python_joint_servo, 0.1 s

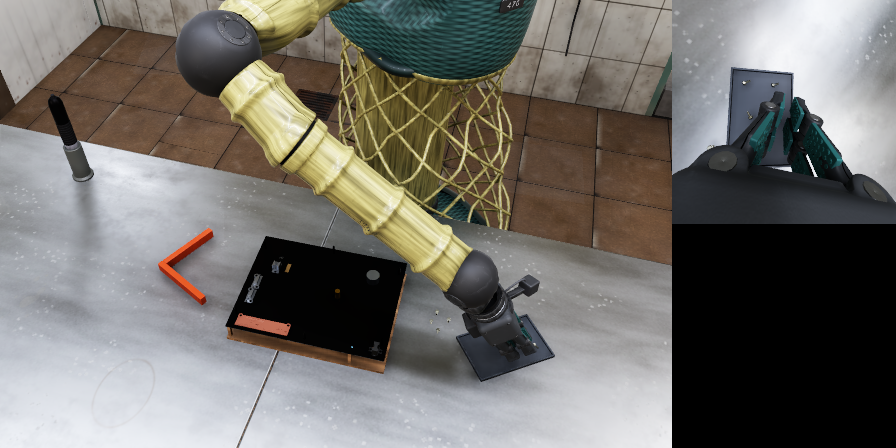R joints 105 61 43 104 -65 -31 -47, 708 -328 811, 19 46 -87, 93 -38 0, 11. Torso joints 693. Base. Camera 1094 -893 1762, -60 33 -73, 48 88 0
arm.servo_j([1.835, 1.062, 0.745, 1.823, -1.129, -0.537, -0.819])
arm.gripper.move(0.011)
torso.move(0.693)
base.move(0.000, 0.000, 0.000)

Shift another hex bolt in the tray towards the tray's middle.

arm.servo_j([1.828, 1.053, 0.745, 1.819, -1.128, -0.529, -0.816])
